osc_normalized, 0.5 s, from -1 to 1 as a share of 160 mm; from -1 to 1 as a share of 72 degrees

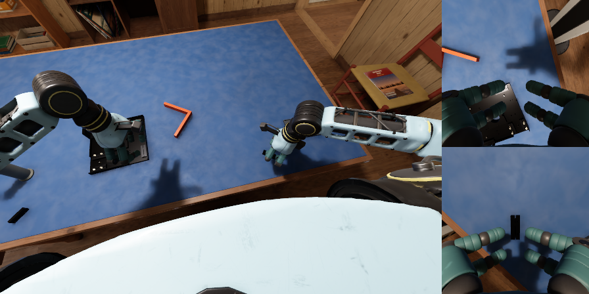R 323 -257 796, 7 10 -99, 78 -62 0, 25, tips 19 -21 109, 19 21 109, -19 21 109, -19 -21 109. L 378 175 910, -7 -19 -98, -94 33 0, 26, tips 19 21 109, 19 -21 109, -19 -21 109, -19 21 109. Base. Camera 113 -14 1361, 43 -10 -90, -22 -97 0

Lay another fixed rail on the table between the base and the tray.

[0.073, 0.090, -0.167, 0.000, 0.000, 0.000, 0.54, 0.000, 0.000, 0.000, 0.000, 0.000, 0.000, 0.000, 0.000, 0.000, 0.000, 0.000, 0.000, 0.000, 0.000, 0.000, 0.000, 0.000, 0.000, 0.54, 0.000, 0.000, 0.000, 0.000, 0.000, 0.000, 0.000, 0.000, 0.000, 0.000, 0.000, 0.000, 0.000, 0.000, 0.000]
